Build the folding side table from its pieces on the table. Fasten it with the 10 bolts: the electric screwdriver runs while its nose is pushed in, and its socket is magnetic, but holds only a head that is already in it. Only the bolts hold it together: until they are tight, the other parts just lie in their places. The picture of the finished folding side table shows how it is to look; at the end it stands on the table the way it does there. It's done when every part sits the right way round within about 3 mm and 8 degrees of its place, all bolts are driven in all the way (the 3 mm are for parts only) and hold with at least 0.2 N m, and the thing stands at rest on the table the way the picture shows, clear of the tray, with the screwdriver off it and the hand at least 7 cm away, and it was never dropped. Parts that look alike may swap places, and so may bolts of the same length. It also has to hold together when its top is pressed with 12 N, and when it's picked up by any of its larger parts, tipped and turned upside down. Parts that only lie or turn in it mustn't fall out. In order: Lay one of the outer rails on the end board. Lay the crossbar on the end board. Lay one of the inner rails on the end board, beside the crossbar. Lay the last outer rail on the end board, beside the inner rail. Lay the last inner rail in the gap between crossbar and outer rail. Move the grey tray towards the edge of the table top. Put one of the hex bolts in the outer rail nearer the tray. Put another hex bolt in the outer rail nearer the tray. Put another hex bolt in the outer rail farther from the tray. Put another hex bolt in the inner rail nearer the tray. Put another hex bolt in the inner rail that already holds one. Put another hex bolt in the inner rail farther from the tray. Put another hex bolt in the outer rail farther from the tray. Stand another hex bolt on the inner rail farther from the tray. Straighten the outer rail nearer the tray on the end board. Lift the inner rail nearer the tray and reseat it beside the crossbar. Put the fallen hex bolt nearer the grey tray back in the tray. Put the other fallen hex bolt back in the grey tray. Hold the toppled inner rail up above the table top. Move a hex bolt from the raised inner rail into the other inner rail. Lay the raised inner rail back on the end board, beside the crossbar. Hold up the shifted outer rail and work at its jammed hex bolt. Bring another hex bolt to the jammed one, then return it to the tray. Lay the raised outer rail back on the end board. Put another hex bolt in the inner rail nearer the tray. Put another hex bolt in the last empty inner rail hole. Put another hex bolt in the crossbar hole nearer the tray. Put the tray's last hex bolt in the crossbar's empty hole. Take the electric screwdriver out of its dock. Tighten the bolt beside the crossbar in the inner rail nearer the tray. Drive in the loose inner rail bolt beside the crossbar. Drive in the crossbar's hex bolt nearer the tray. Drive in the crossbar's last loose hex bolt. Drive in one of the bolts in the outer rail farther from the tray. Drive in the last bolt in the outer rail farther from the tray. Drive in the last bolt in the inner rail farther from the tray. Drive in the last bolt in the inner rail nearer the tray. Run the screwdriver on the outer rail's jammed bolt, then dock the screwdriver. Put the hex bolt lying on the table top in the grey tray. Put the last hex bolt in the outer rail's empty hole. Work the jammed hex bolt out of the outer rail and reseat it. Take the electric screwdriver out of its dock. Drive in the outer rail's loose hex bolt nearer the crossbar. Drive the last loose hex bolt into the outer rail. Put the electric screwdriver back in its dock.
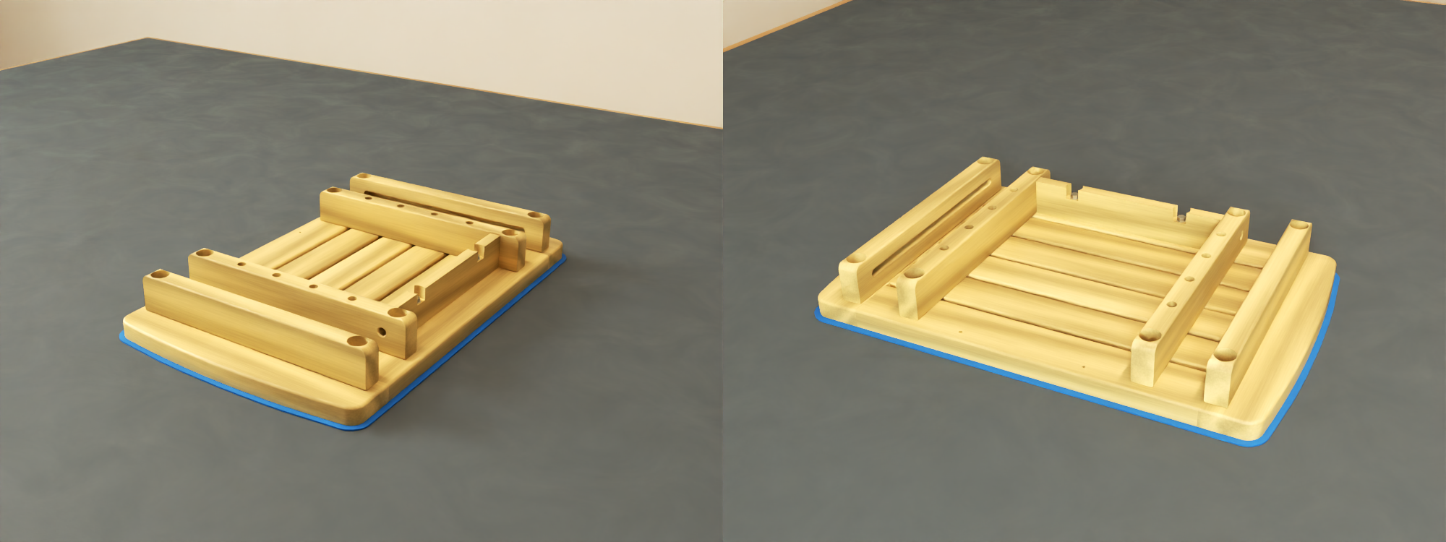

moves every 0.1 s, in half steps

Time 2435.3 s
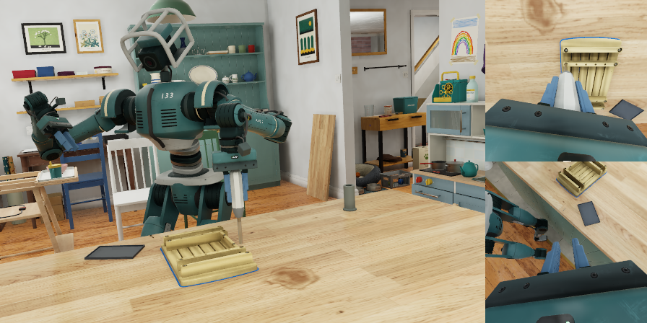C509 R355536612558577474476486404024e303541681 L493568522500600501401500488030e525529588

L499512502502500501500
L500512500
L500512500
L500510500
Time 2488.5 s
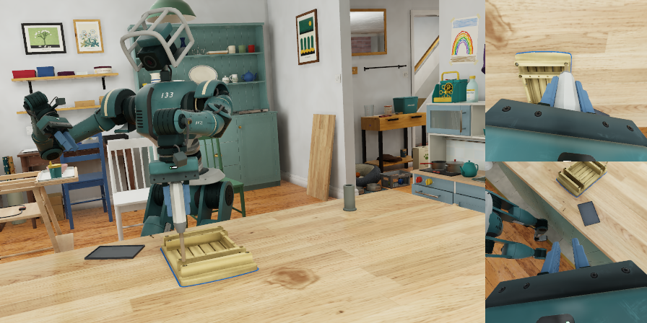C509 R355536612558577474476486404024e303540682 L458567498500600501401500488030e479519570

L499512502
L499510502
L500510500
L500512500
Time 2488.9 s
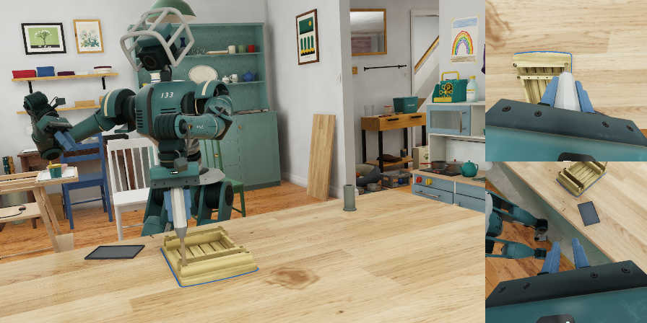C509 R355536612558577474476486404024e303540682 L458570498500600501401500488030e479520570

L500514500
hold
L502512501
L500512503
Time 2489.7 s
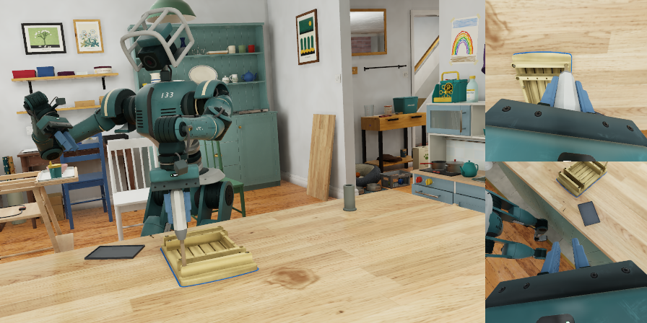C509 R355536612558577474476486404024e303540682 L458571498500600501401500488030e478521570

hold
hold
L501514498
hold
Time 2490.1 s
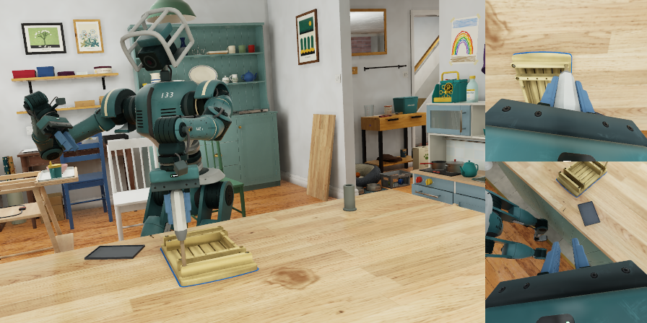C509 R355536612558577474476486404024e303540682 L458572498500600501401500488030e478521570

hold
L500514500
hold
L500516500
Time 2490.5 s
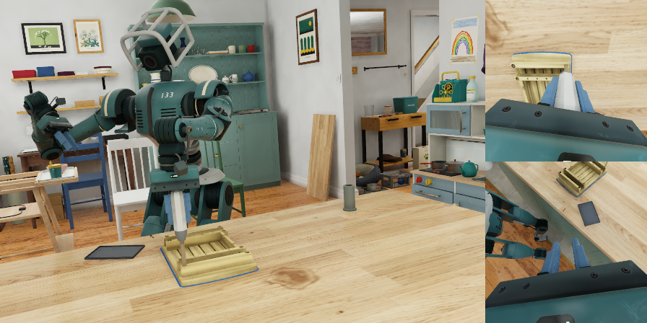C509 R355536612558577474476486404024e303540682 L458572498500600501401500488030e478521570

hold
hold
hold
hold
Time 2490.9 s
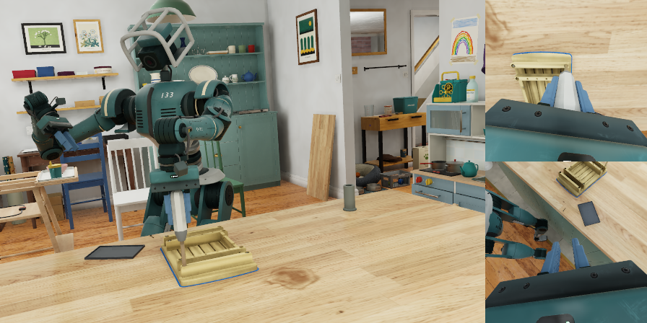C509 R355536612558577474476486404024e303540682 L458572498500600501401500488030e478521570

hold
L501516498
hold
hold
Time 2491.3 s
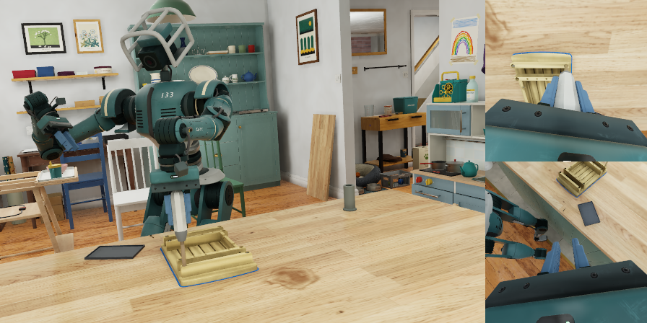C509 R355536612558577474476486404024e303540682 L458572498500600501401500488030e478521570

hold
hold
hold
L500516500
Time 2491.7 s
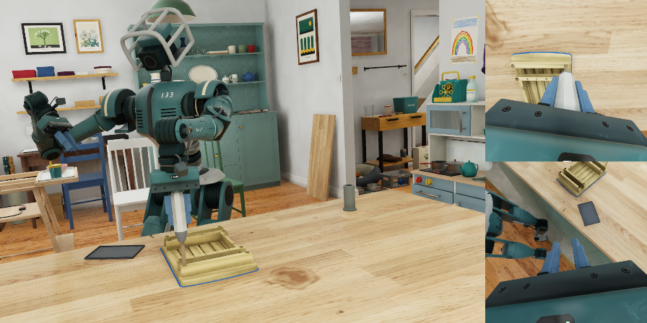C509 R355536612558577474476486404024e303540682 L458573498500600501401500488030e478521570

hold
hold
hold
hold
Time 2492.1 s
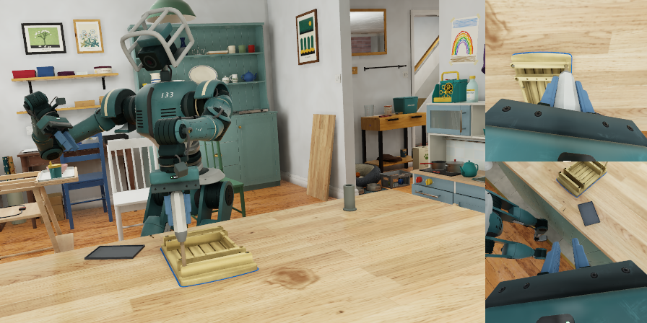C509 R355536612558577474476486404024e303540682 L458573498500600501401500488030e478521570

hold
L501516498
hold
hold
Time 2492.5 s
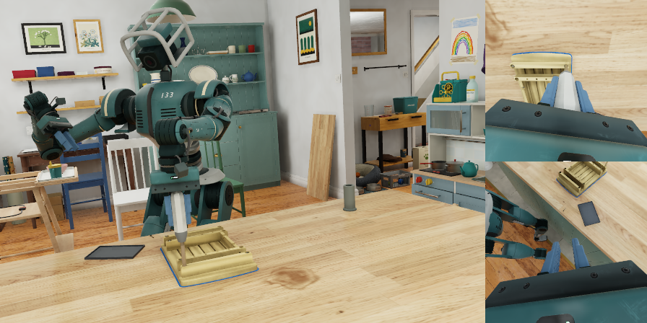C509 R355536612558577474476486404024e303540682 L458573498500600501401500488030e478521570

hold
hold
hold
L500516500
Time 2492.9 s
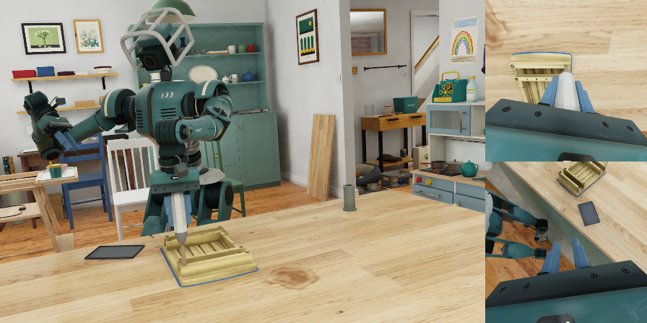C509 R355536612558577474476486404024e303540682 L458573498500600501401500488030e478521570

hold
hold
hold
hold
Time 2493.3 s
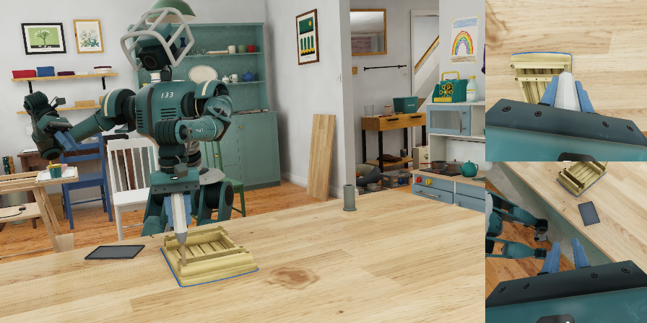C509 R355536612558577474476486404024e303540682 L458573498500600501401500488030e478521570

hold
L501516498
hold
hold
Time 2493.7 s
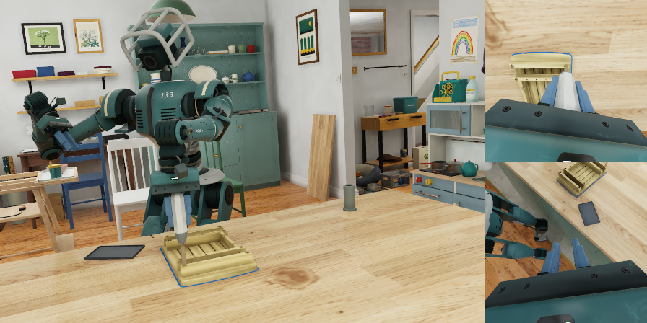C509 R355536612558577474476486404024e303540682 L458573498500600501401500488030e478521570

L500516500
hold
hold
hold
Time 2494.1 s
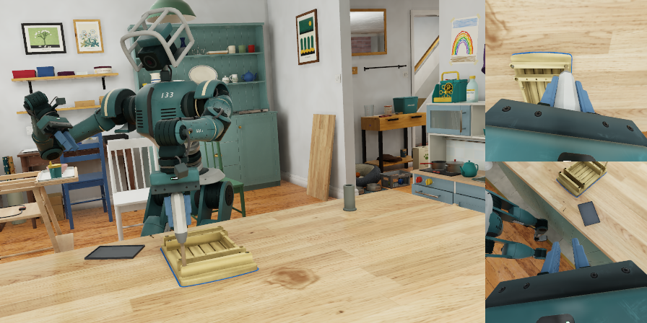C509 R355536612558577474476486404024e303540682 L458573498500600501401500488030e478522570

hold
hold
hold
hold
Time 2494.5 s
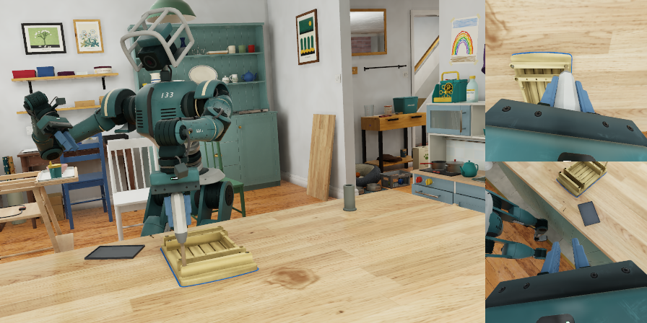C509 R355536612558577474476486404024e303540682 L458573498500600501401500488030e478522570

hold
hold
Le478534506
hold
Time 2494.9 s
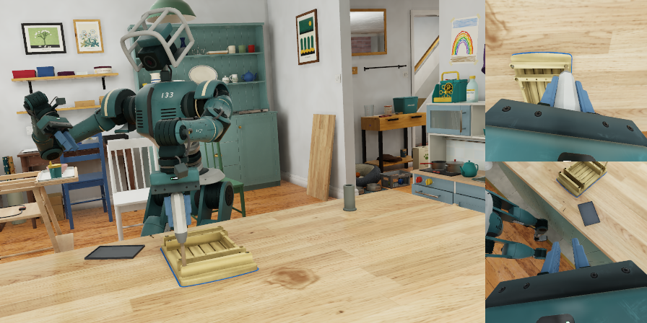C509 R355536612558577474476486404024e303540682 L458573498500600501401500488030e477523570

hold
hold
L503514500
L503508500
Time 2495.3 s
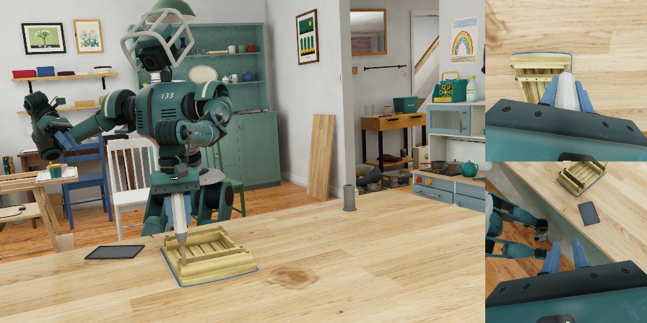C509 R355536612558577474476486404024e303541681 L458573498500600501401500488030e475525571

L503500500
L502494501
L500490500
L500482500
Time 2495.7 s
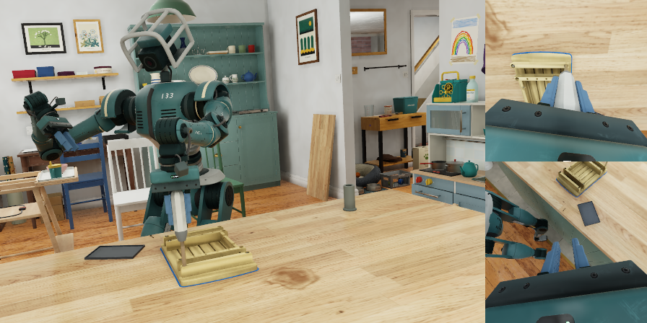C509 R355536612558577474476486404024e303541681 L458572498500600501401500488030e476525571

L502472501
L509472504
L521478509
L544480515
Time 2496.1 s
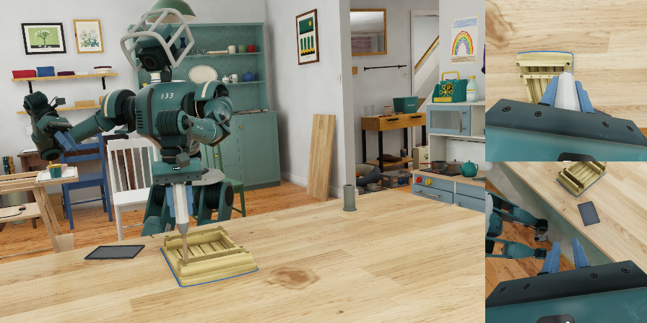C509 R355536612558577474476486404024e303541681 L460567499500600501401500488030e479525571

L565482524
L580486530
L583492530e590520521
L584496529e596500523
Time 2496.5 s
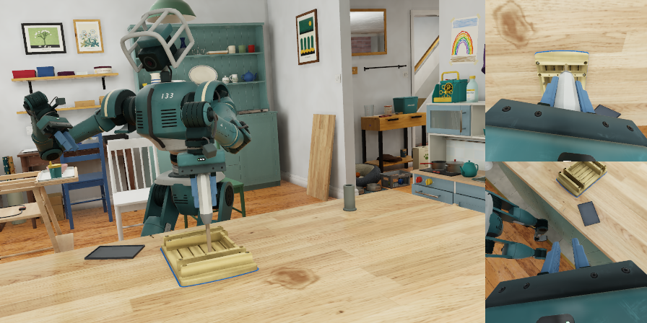C509 R355536612558577474476486404024e303541681 L476564505500600500401500488030e495532574

L582498527e591488526
L575502524e581484526
L569506522e572484527
L552510517
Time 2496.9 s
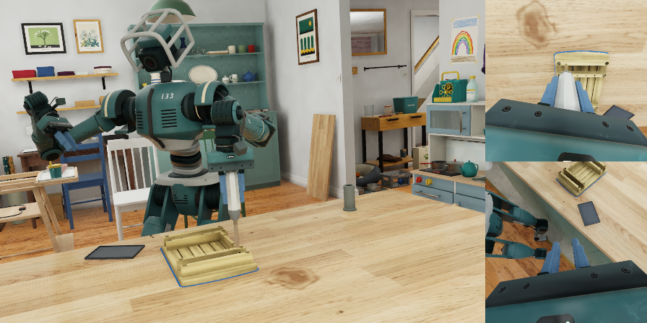C509 R355536612558577474476486404024e303541681 L491565510500600501401500488030e513529580

L532510511
L512508507
hold
hold
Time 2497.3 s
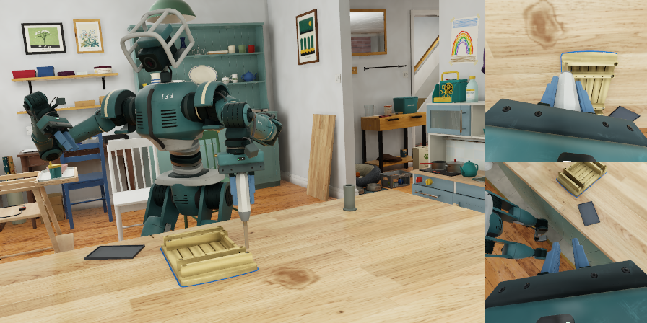C509 R355536612558577474476486404024e303541681 L497567512500600501401500488030e517530582

hold
hold
L500498500
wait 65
L500498500
L500504500
L499508502
L499512502
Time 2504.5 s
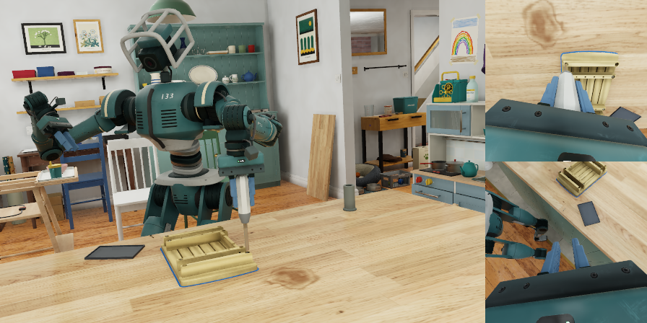C509 R355536612558577474476486404024e303541681 L496569512500600501401500488030e517530582

L500512500
L500512500
L500510500
L500514500
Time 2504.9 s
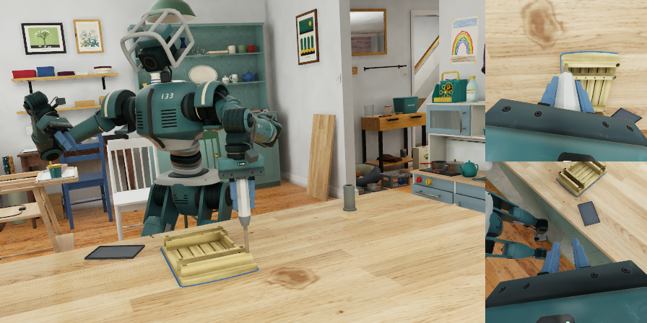C509 R355536612558577474476486404024e303541681 L496570512500600501401500488030e517531583

hold
L500510500
L500512500
hold
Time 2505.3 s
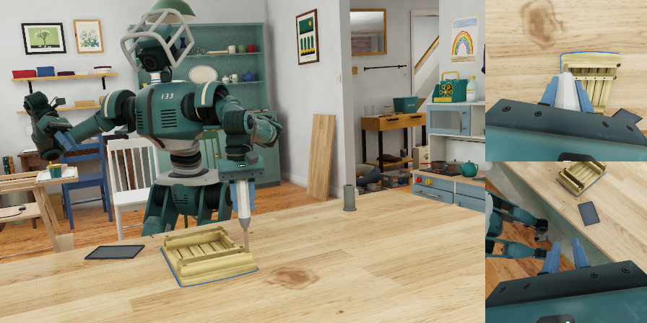C509 R355536612558577474476486404024e303541681 L496571512500600501401500488030e516531583

L500510500
L500512500
hold
L501512498
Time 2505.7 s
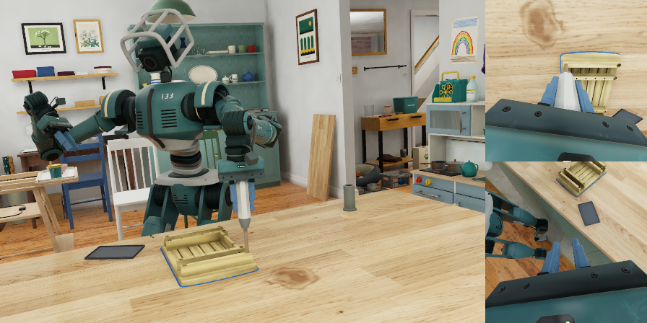C509 R355536612558577474476486404024e303541681 L496572512500600501401500488030e517531583

hold
L500512500
L500512500500500500500
hold
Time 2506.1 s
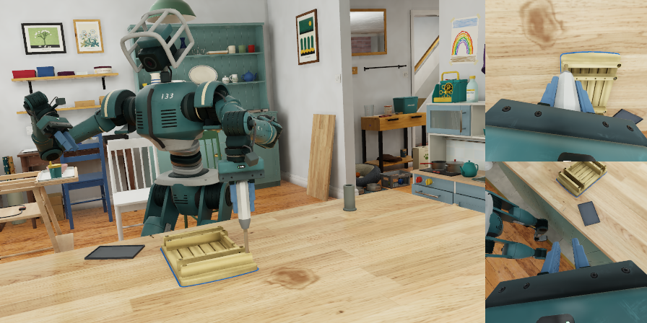C509 R355536612558577474476486404024e303541681 L496572512500600501401500488030e516532583

L501512498
L500514500
hold
hold
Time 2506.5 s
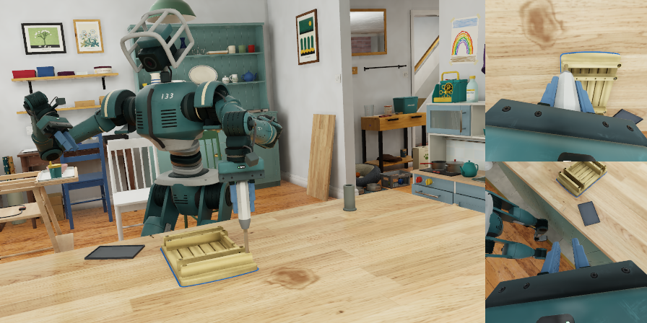C509 R355536612558577474476486404024e303541681 L496572512500600501401500488030e516532583

hold
hold
L501514498
hold
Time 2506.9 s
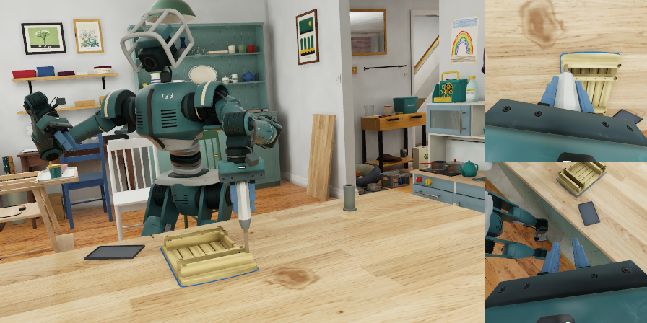C509 R355536612558577474476486404024e303541681 L496572512500600501401500488030e516532583

hold
L500514500
hold
hold
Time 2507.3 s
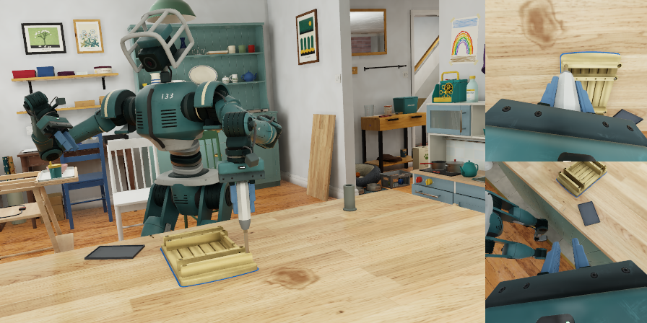C509 R355536612558577474476486404024e303541681 L496573512500600501401500488030e516532583

hold
hold
hold
L500514500
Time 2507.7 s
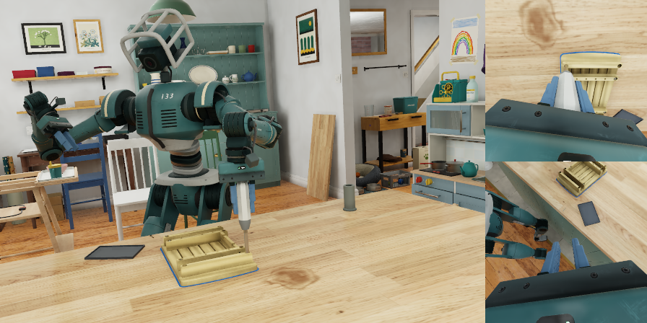C509 R355536612558577474476486404024e303541681 L496573512500600501401500488030e516532583

hold
hold
hold
L500514500
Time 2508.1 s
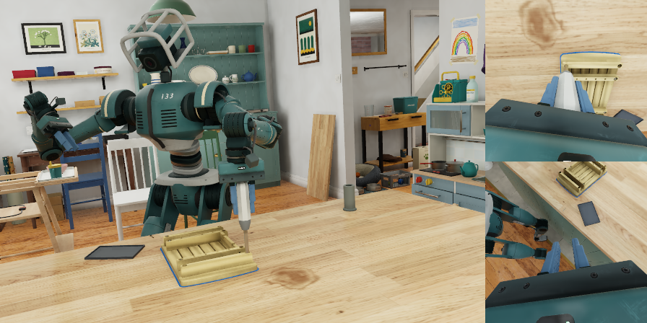C509 R355536612558577474476486404024e303541681 L496573512500600501401500488030e516532583

hold
hold
L501514498
hold
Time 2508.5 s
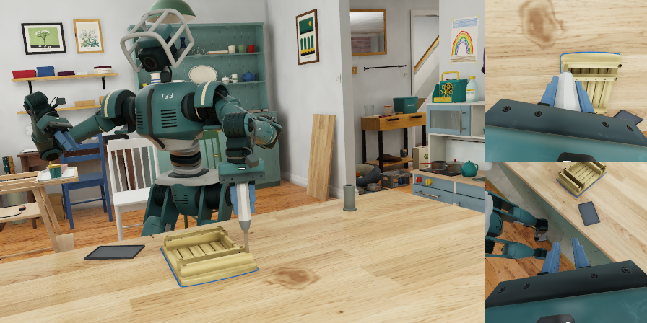C509 R355536612558577474476486404024e303541681 L496573512500600501401500488030e516532583

L500514500
hold
hold
hold
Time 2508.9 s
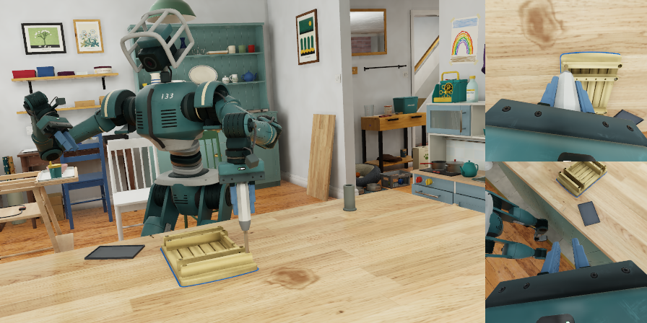C509 R355536612558577474476486404024e303541681 L496573512500600501401500488030e516532583

hold
L500514500
hold
hold
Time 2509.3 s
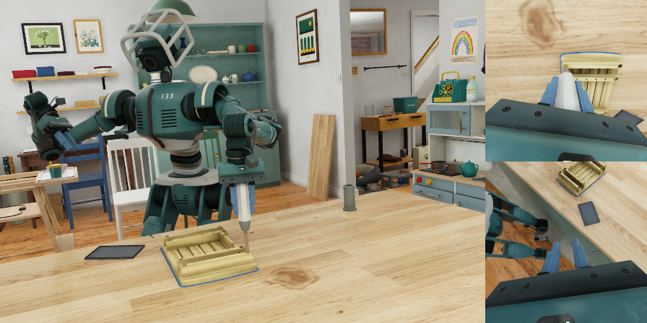C509 R355536612558577474476486404024e303541681 L496573512500600501401500488030e516532583

L501514498
hold
hold
L500516500
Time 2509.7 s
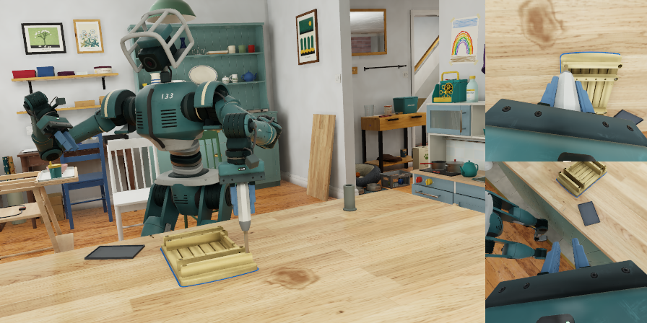C509 R355536612558577474476486404024e303541681 L496573512500600501401500487030e516532583

hold
L500514500
hold
hold
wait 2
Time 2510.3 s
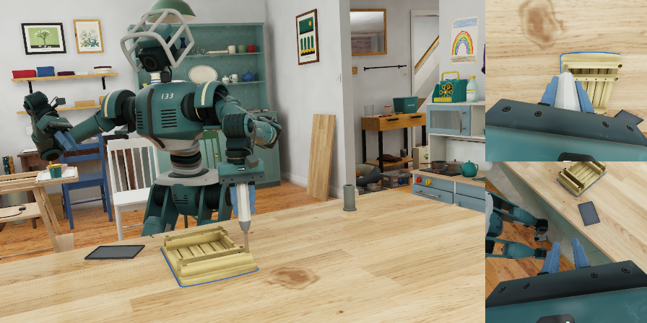C509 R355536612558577474476486404024e303541681 L496573512500600501401500488030e516532583

hold
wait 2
Le486524502
hold
hold
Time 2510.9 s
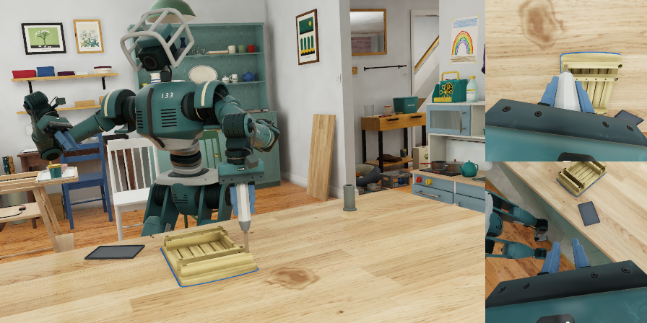C509 R355536612558577474476486404024e303540681 L496573512500600501401500488030e515534583

hold
hold
L501512498
L501504498
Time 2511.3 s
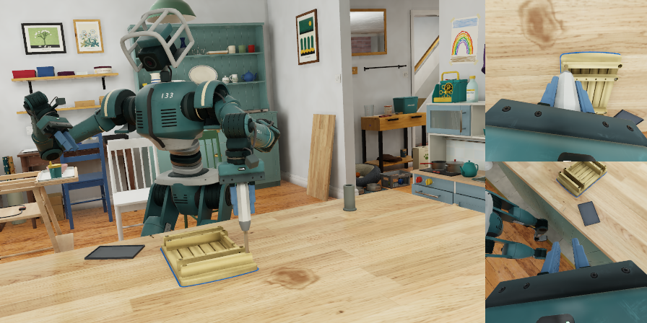C509 R355536612558577474476486404024e303541681 L496573512500600501401500488030e515534583

L500496500
L502492501
L503486500
L501476498
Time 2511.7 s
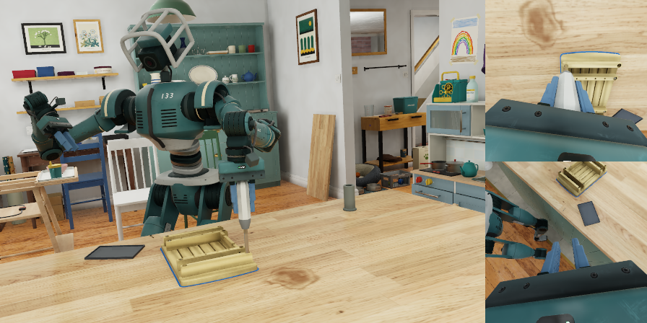C509 R355536612558577474476486404024e303541681 L497571512499600501401499488030e515534583

L496466499e502480494
L483474499
L467480497e490484490
L442482496e479482484
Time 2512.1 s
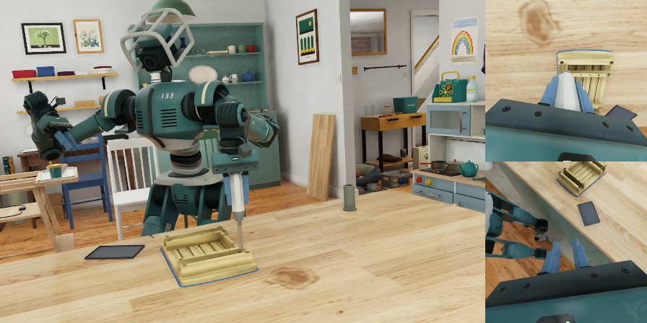C509 R355536612558577474476486404024e303541681 L492566511500600501401500488030e514531581

L425482496
L414488495
L412494493
L410498492
